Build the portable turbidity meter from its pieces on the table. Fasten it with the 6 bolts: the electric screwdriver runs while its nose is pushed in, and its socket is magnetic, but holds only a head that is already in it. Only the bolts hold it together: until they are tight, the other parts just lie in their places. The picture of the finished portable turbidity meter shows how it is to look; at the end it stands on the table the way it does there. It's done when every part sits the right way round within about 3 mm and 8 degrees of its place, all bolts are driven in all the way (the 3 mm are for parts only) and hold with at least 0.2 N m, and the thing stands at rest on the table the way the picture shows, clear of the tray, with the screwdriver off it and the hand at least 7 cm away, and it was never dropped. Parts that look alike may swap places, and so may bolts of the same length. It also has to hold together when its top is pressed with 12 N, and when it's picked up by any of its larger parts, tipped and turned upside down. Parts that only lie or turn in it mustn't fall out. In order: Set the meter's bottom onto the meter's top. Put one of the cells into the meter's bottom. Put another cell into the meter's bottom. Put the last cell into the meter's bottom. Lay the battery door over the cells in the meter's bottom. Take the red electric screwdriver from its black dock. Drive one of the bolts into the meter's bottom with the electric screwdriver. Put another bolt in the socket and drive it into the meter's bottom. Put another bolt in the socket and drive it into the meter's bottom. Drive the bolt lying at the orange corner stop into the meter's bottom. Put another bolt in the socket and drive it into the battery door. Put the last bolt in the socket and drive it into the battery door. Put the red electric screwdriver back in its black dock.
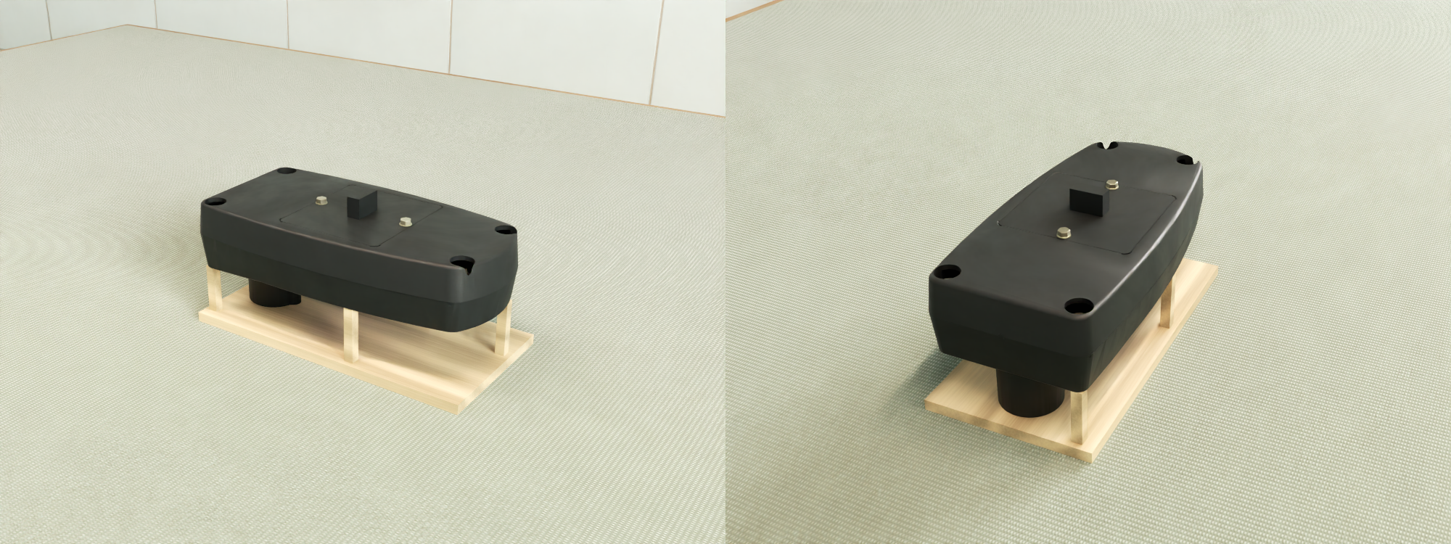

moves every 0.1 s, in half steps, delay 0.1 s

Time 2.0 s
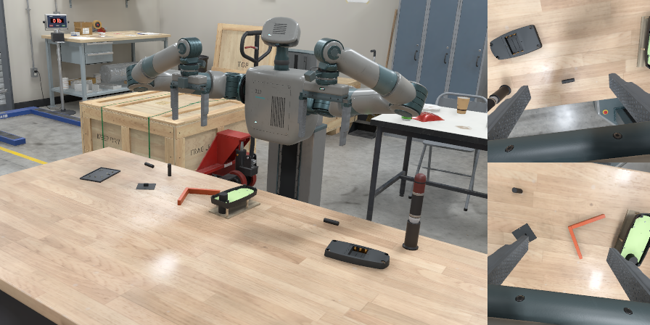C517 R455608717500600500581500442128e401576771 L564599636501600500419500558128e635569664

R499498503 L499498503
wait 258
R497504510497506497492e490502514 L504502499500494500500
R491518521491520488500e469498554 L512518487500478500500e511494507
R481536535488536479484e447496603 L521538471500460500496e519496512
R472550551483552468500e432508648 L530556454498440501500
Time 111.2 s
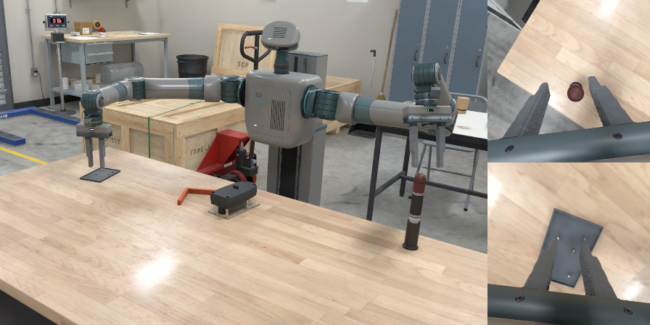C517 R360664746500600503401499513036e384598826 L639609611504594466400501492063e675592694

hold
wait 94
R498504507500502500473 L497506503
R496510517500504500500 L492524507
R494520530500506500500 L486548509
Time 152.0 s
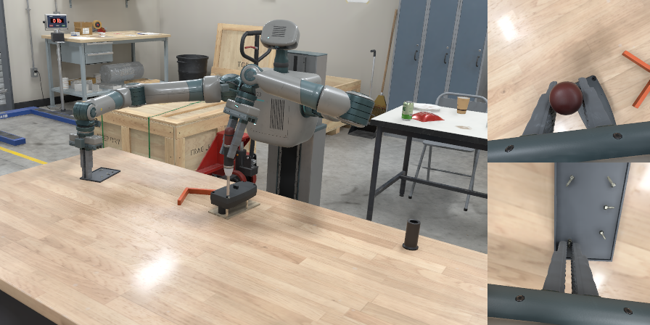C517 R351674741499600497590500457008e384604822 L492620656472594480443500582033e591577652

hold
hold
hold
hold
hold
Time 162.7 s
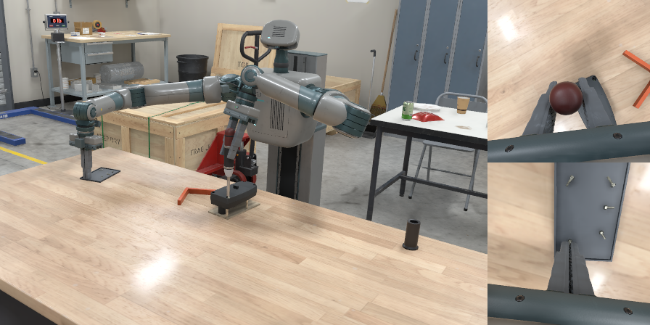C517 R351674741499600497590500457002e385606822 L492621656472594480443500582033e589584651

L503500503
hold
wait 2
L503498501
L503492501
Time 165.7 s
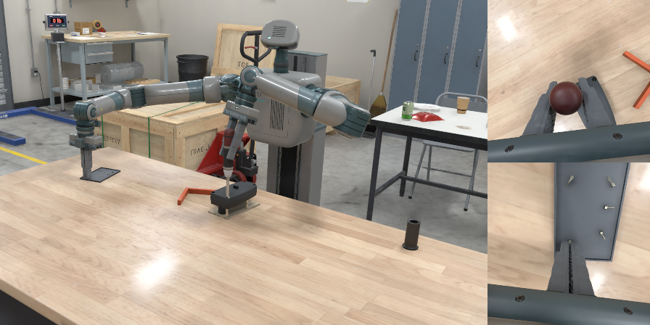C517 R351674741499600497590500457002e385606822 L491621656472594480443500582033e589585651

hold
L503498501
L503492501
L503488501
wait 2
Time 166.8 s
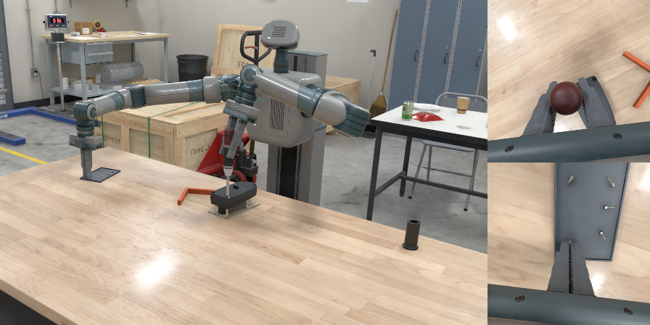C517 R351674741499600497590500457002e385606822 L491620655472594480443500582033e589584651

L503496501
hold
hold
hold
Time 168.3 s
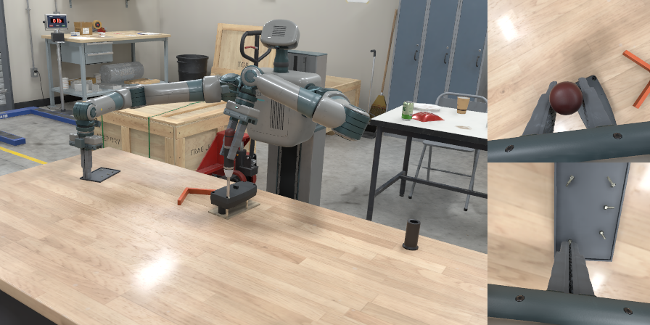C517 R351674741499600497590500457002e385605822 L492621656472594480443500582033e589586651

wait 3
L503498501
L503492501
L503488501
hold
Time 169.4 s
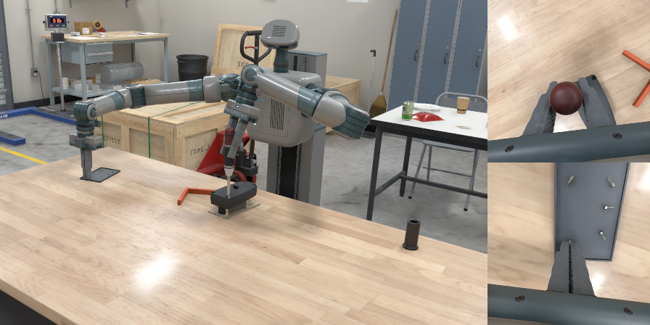C517 R351674741499600497590500457002e385605822 L492620656472594480443500582033e589586651

hold
hold
hold
hold
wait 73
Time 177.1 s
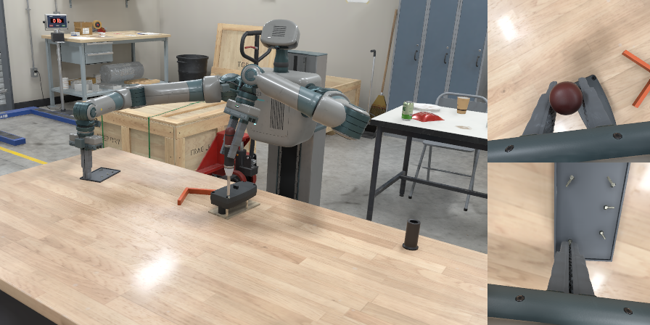C517 R351674741499600497590500457002e385605822 L492620656472594480443500582033e589586651

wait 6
R503498501
R501478502
R501448502
R508410499499502498500
R520384497498504494500
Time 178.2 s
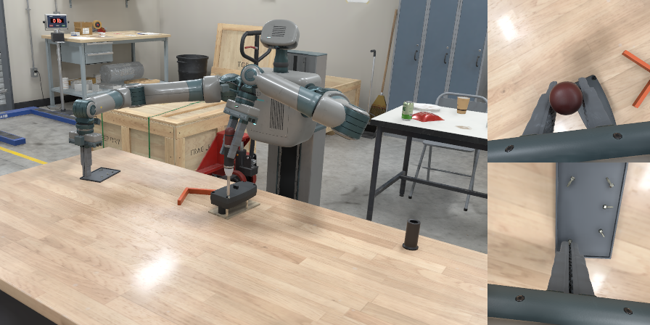C517 R351668741499600497590500457002e384603823 L492620656472594480443500582033e589586651

R551390483497514486500
R589416469495524474500
R619446453495534464500
R634466443494538457500
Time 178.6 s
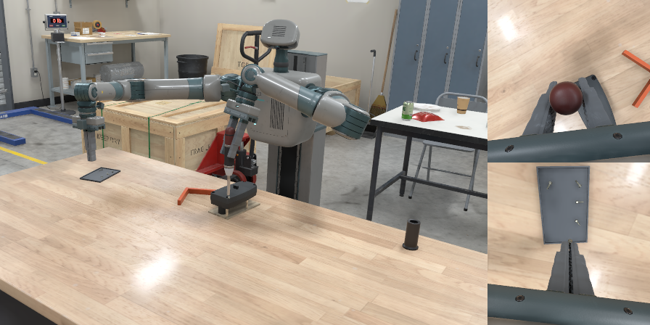C517 R362654737509599493584489447002e384599821 L492620656472594480443500582033e589586651

R640474440497540454500
R642476440499540451500
R644474441501538451500e504518466
R646470440502538450500
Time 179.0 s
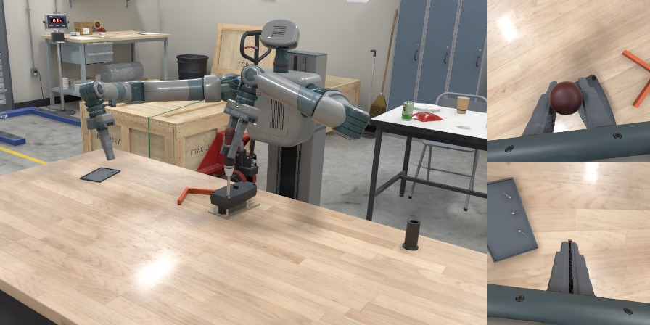C517 R387649726535593487562467429002e385601816 L492620656472594480443500582033e589586651

R647470442507538450500
R647472442509536450500
R645474443511534449500
R644472441512534448500e508532465 L501494502
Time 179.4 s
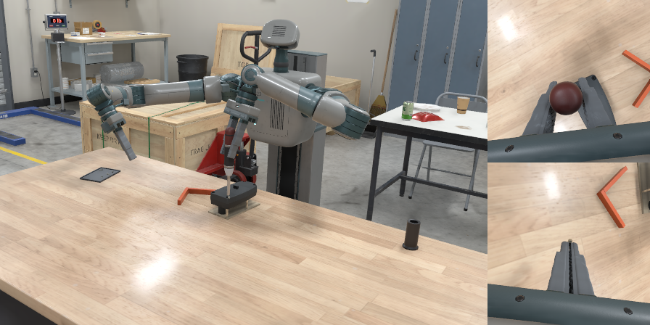C517 R408645717553583483539458418002e386605812 L492620656472594480443500582033e589586651

R644472441514532448500 L499480513
R643470442516530447500 L492458529
R643470442518528446500 L484432549
R641470442520528445500 L479412564e455426511
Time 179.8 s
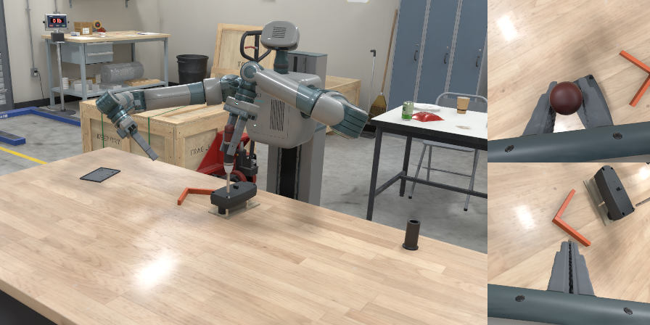C517 R431641708572566479512459410002e387610806 L491615659472594480443500582033e586583651

R641472442520526445500 L476400573500502500500e453406516
R638470441522524447500 L478392577e461384526
R641470442524520446500 L478390577e460386530
R641470442524518446500 L477392575
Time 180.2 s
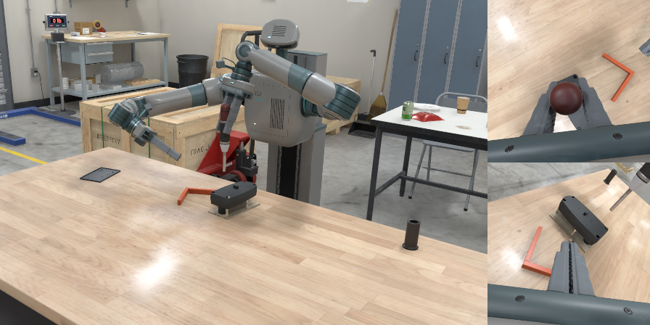C517 R453636698585546476489471405002e390617799 L487599671472594480443500582033e579566655

R639468443526516445500 L475402574e458404537
R637468444527514447500 L475420569e464412539
R622470449526510451500 L482454554
R602476459521506460500 L491488533
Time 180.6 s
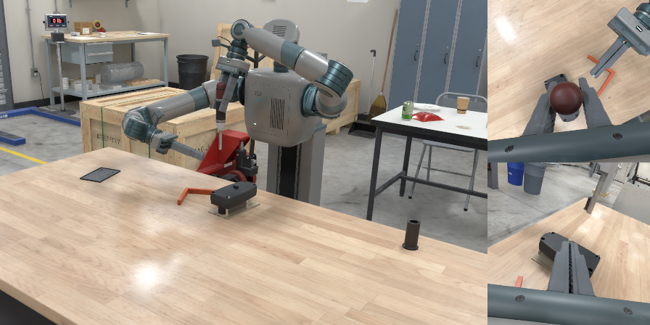C517 R475631689594523474476491403002e396627789 L482585682472594480443500582033e573551661

R570484471515504471500 L499510513
hold
hold
hold
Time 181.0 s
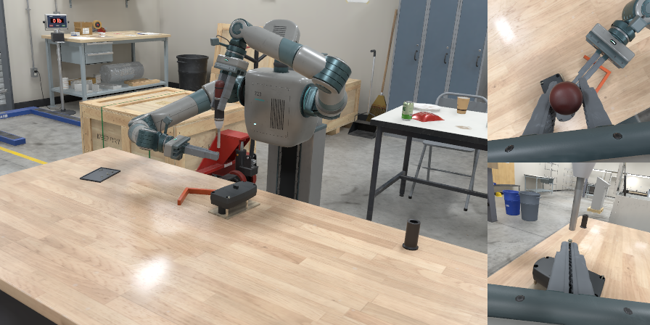C517 R484630685596513474473501404002e400632785 L482587684472594481443500582033e572551661

hold
R503498501
hold
hold
hold
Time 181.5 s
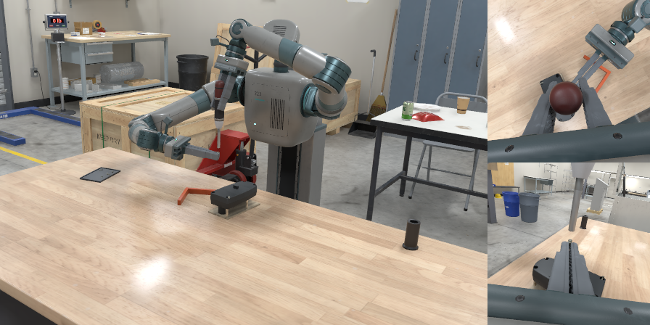C517 R484630685596512474473500404002e400632785 L482587684472594481443500582033e572551661

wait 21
L501500504
L501506502
L501510502
L501512502
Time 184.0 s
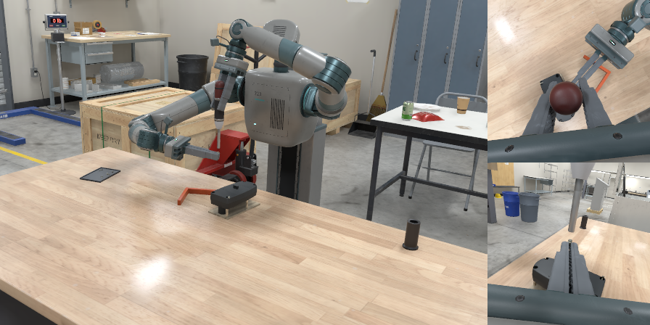C517 R484630685596513474473500404002e400632785 L482588684472594481443500582033e572552660

L501510502
R501496502 L501510504
L503508503
L503508501
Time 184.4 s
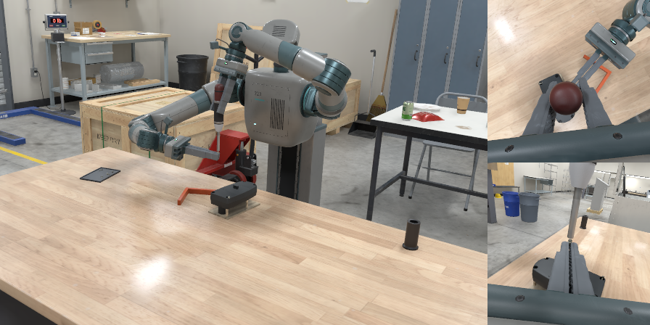C517 R484630685596513474473500404002e400632785 L482591684472594481443500582033e572553660

L503510501
L503514501
L501514502
hold
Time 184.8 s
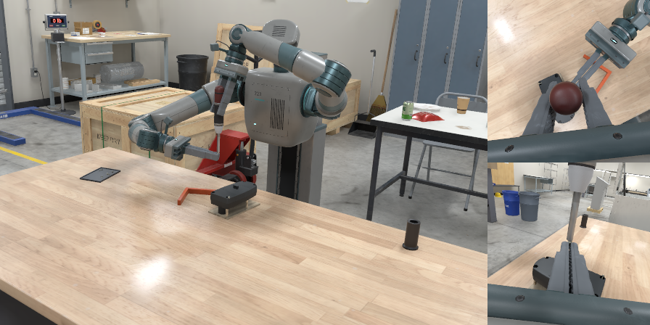C517 R484630685596514474473501404002e400631785 L482592684472594481443500582033e572554659

hold
hold
L503498503
L503490503
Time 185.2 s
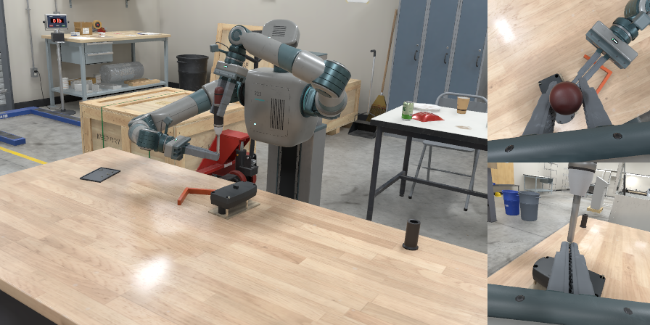C517 R484630685595514473473501404002e400631785 L481592684472594480443500582033e572554659

hold
hold
hold
hold
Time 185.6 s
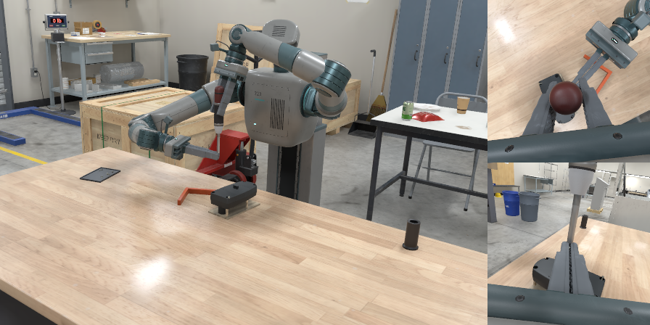C517 R484629685596513474473500404001e400632785 L482592684472594480443500582033e572554660

hold
hold
Le470550488
hold
L501496502
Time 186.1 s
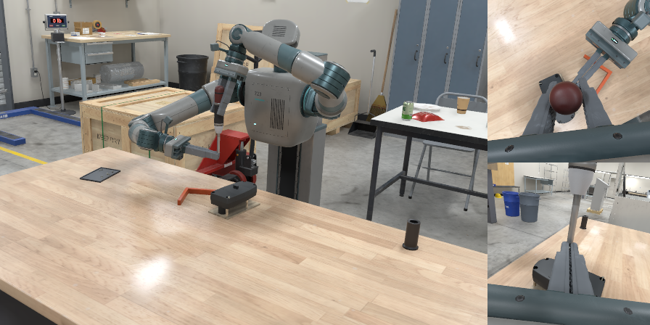C517 R484629685596513474473500404001e400632785 L482592684472594480443500582033e570558658

hold
R503498503500500500515
R503500503500500500508
hold
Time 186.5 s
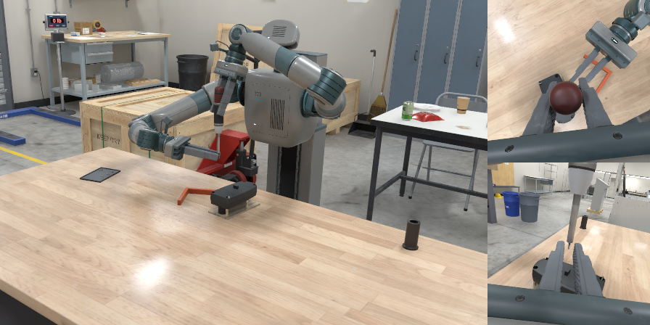C517 R484630685596513474473500404009e400632785 L482591684472594481443500582033e569560658

hold
R501498502
hold
hold
hold
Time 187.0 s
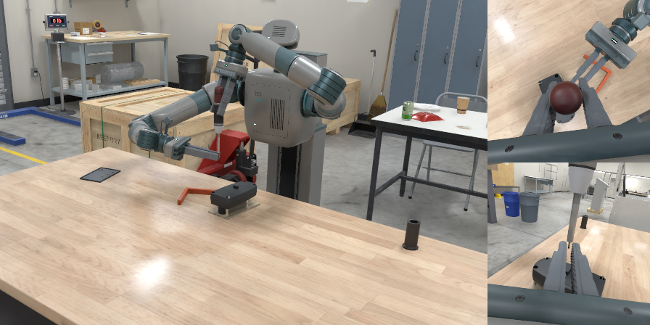C517 R484630685596513474473501404008e400632785 L481592684472594481443500582033e569560658

hold
L503486501e503486503
L505474502e512466508
L521470511
L545476523e536470505
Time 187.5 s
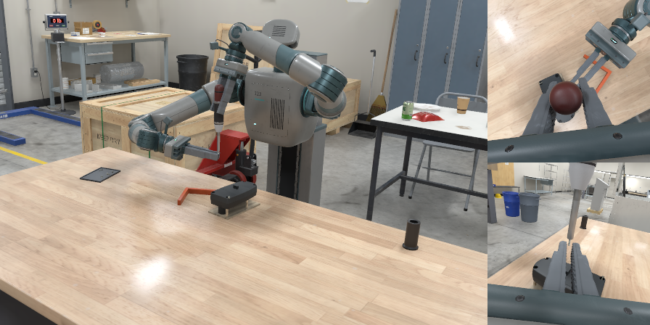C517 R484630685596513474473500404008e400632785 L483589685472594481443500582033e570556659

L574494536
L594514546
R494496502 L602538549499500498500
R483496506 L599556548
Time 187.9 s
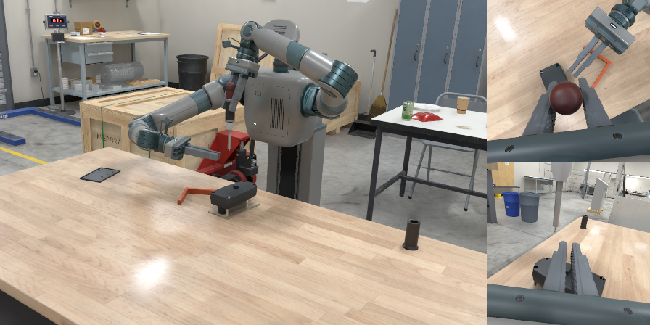C517 R484630685596513474474501404008e400632785 L495591690471594480443500582033e580555658

R471496509 L580580540e550538485
R466494511 L550600530
R474494510e493492509 L526604518
L512592510
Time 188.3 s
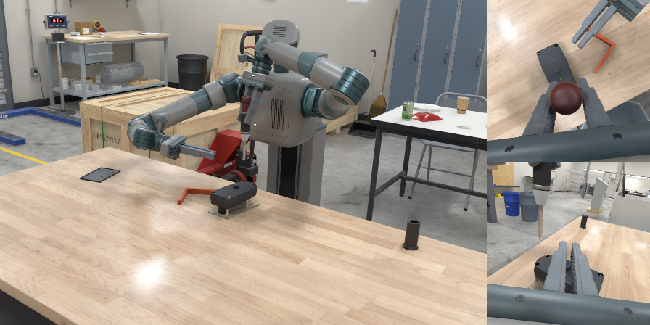C517 R479629686596513474473500404008e399631787 L505606695472594480443501582033e586562656

R495498504 L507562506
hold
hold
L501500504
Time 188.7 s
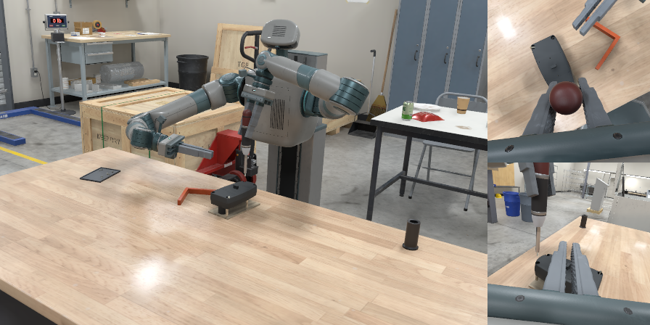C517 R478629686596513474473501404008e399630787 L506614696472594480443501582033e586566654

hold
hold
R501498502
hold
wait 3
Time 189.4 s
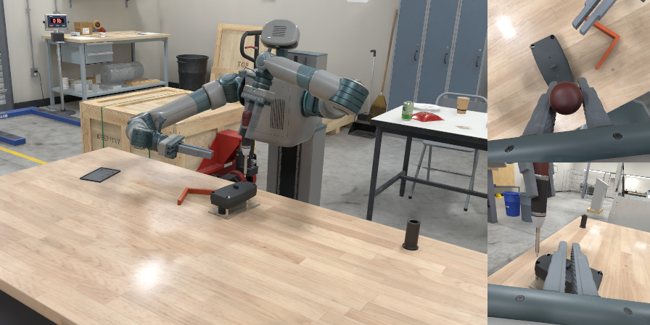C517 R478629687596513474473500404008e399630787 L506614696473594480443501582033e586566654

hold
hold
hold
hold
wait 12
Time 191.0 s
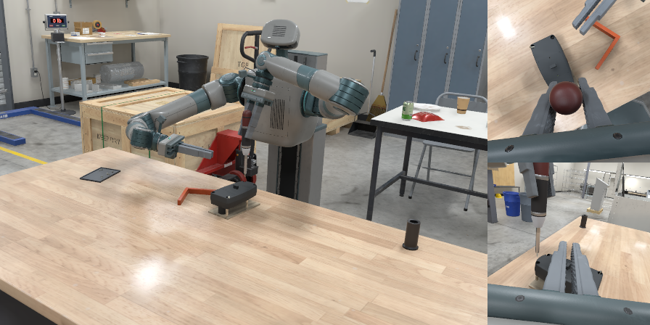C517 R478629687596513474473500404008e399630787 L506614696473594480443501582033e586566654

hold
hold
hold
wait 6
L500502500
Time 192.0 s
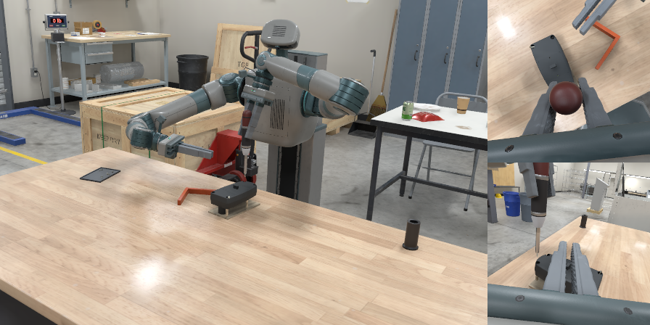C517 R478629687596513474473500404008e399630787 L506614696473594480443501582033e586566654

L500510500
L497518499
L498524501
L500522500
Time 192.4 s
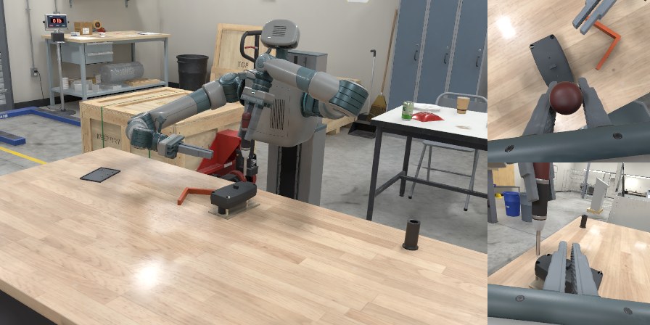C517 R478629686596513474473500404008e399630787 L505617696472594480443501582033e586568653

L501518502
L503510501
hold
L501498502
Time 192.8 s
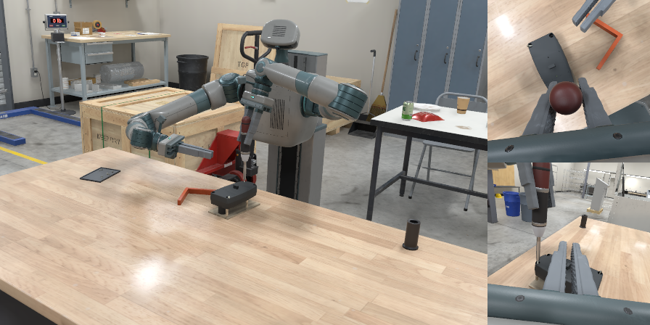C517 R478629687596513474473500404008e398630787 L505620695473594480443501582033e586571653

hold
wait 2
Le489532493
hold
hold
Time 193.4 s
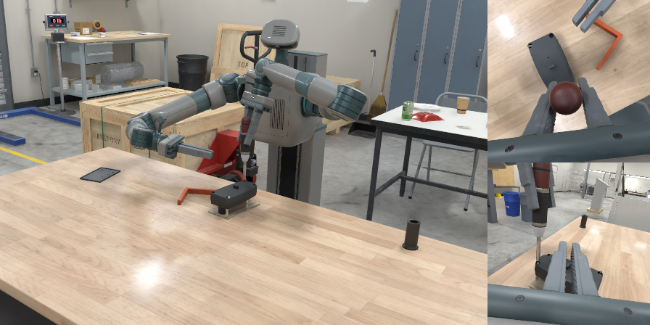C517 R478629687596513474473500404008e398630787 L505620696472594480443501582033e584573653

hold
hold
hold
hold
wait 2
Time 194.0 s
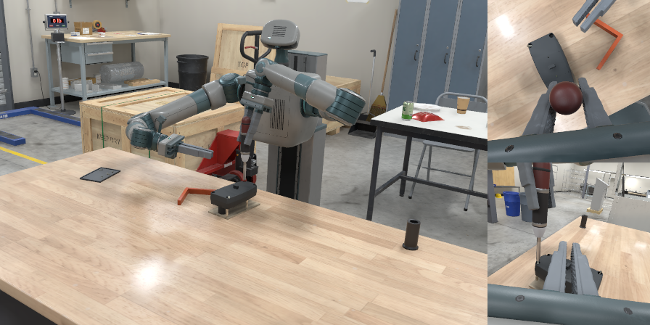C517 R478629687596513474473500404008e398630787 L505620695472594480443501582033e584574652

hold
hold
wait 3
L501502504
L502510506
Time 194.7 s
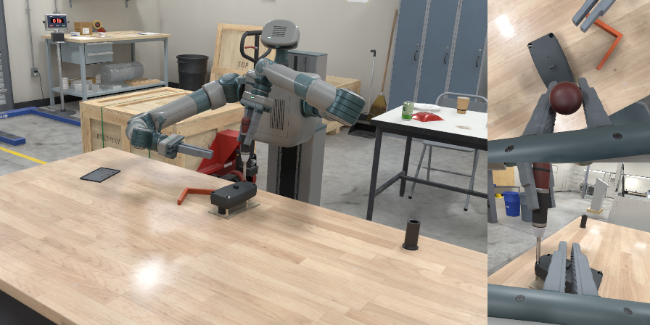C517 R478629687596513474473500404008e398630787 L505620695472594480443501582033e584574652

L502510506
hold
hold
hold
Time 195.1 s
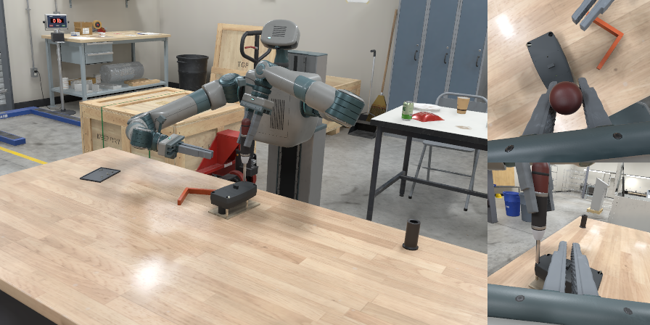C517 R478629686596513474473500404008e398630787 L505622696472594480443501582033e583575652

hold
hold
hold
hold
hold
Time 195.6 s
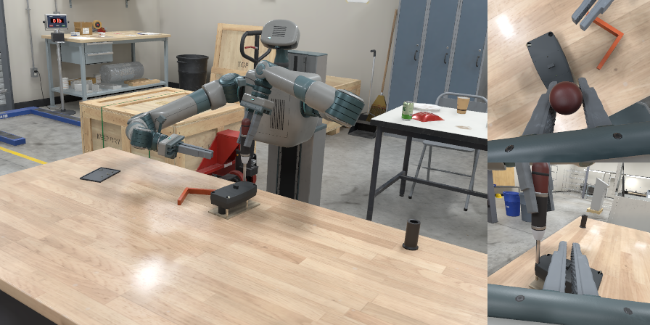C517 R478629686596513474473500404008e398630787 L505622696472594480443501582033e583575652

hold
hold
hold
R506500504500500504503 L501498502
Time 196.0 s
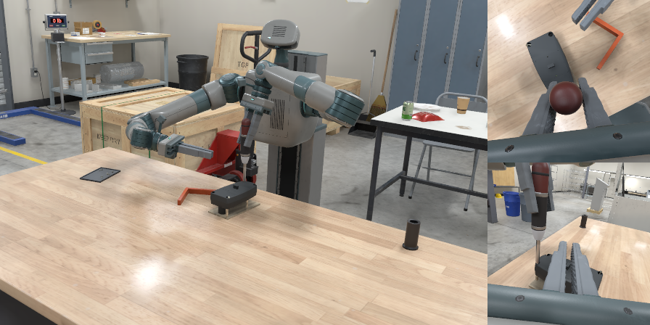C517 R478629686596513474473500404008e398630787 L505622696472594480443501582033e583575652

R521510509505500519503 L503502503
R540524515510500537489 L503506503
R562542517512502549500 L503508503
R578558515514502553500 L503510503
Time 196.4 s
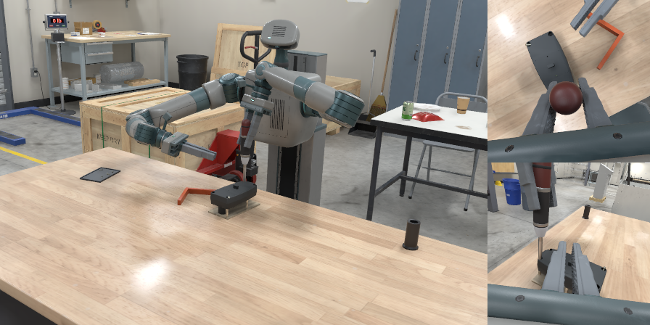C517 R483633688592528474473500404000e396623786 L505623696472594479443501582033e584576652

R581570506509500541500 L503514503
R575574495506500528500 L503516501
R569576489 L503514501
R562570489 L501512502
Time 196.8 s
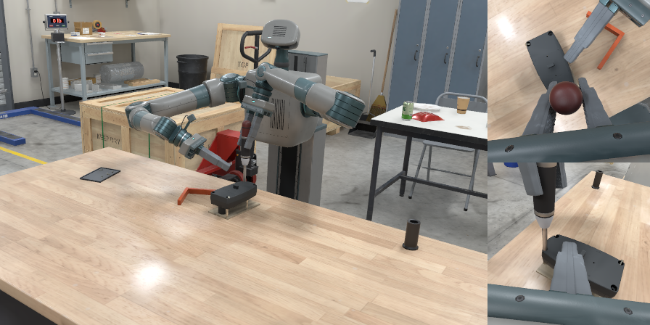C517 R496644688585546476473500404000e398617779 L505623696472594479443501582033e584577652

R547560493
R528546496e514522486 L501512502
R513534499 L501514502
R504522500
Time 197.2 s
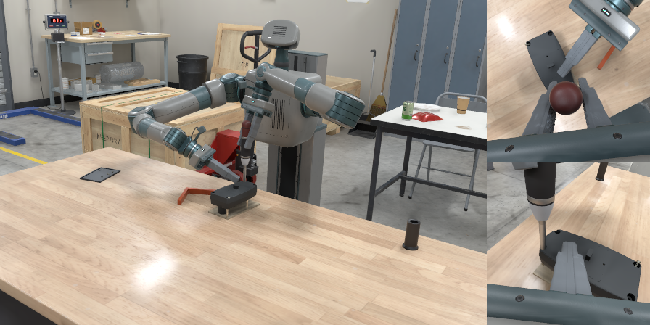C517 R502653687585547476473500404000e401622776 L505624696472594479443501582033e584577652

hold
hold
hold
hold
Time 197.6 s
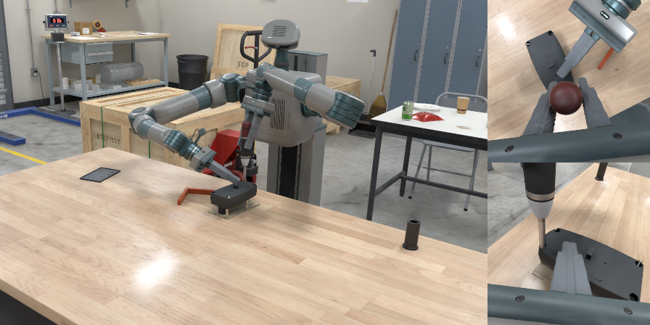C517 R502654687585546476473499404000e401622776 L505624696472594479443501582033e584577652

hold
L501512502
hold
L501512502
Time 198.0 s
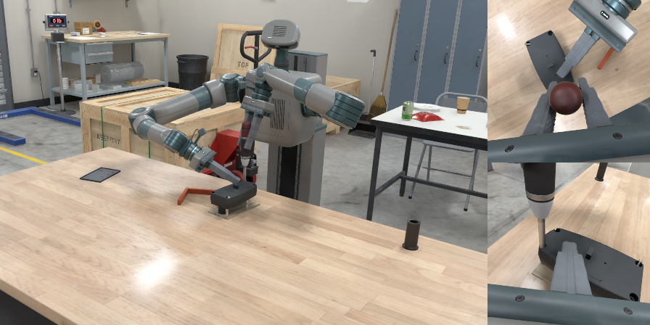C517 R502654687585546476473499404000e401622776 L505624696472594479443501582033e584577652

hold
hold
L501512502
hold
